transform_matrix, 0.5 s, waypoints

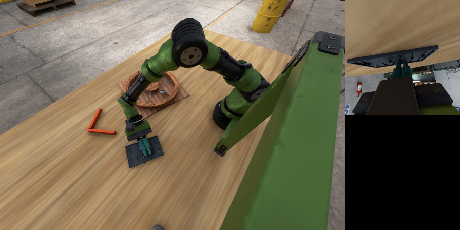R 203 385 21, -67 35 -65, -46 -89 0, 6. Camera 23 444 534, 34 -44 -83, -79 -61 0
matrix: 0.581 -0.457 -0.673 0.203 -0.297 -0.889 0.348 0.385 -0.757 -0.002 -0.653 0.021; gripper: 0.006

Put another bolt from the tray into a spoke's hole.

matrix: 0.712 -0.397 -0.580 0.236 -0.262 -0.916 0.304 0.361 -0.651 -0.064 -0.756 0.075; gripper: 0.004
